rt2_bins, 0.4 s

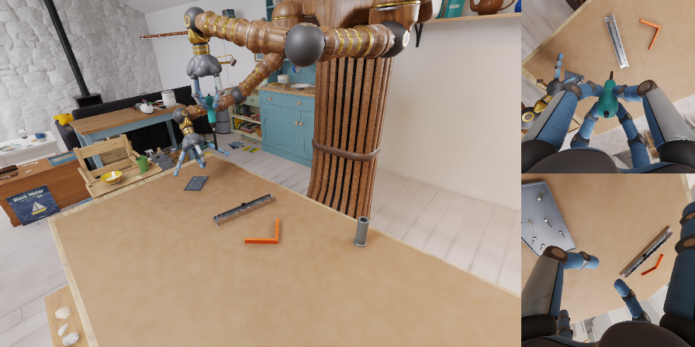R 578 -419 144, 4 50 -86, 28 82 49, 46, tips 0 -35 171, 143 0 160, 0 30 167, -143 0 160. L 605 -213 501, 0 0 -100, -19 98 0, 29, tips 0 24 178, 24 0 179, 0 -24 178, -25 0 177. Base. Camera 1161 658 737, -59 -65 -49, -71 70 -7

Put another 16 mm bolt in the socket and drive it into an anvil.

0 126 99 113 79 108 210 206 128 137 121 128 128 128 128 126 128 128 128 128 128 128 129 128 128 128 237 128 128 128 128 128 128 128 128 128 128 128 128 128 128 128
